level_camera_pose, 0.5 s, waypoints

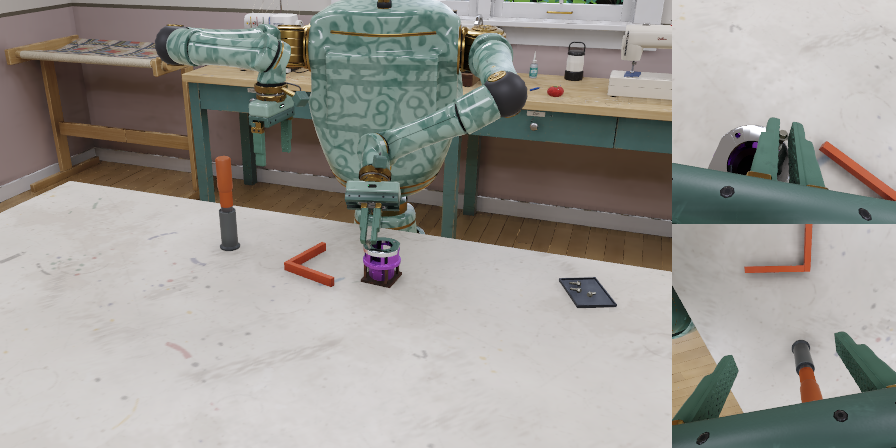R -141 464 1450, -1 100 0, -44 0 -90, 96. L 58 599 1303, -12 65 -75, -98 2 18, 11. Base. Camera 705, -1 40 92, 100 1 0
R465616612499600500456500410096 L515650576488565425402502518011 B500500500

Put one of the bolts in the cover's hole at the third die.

L515651577485545412402503518000
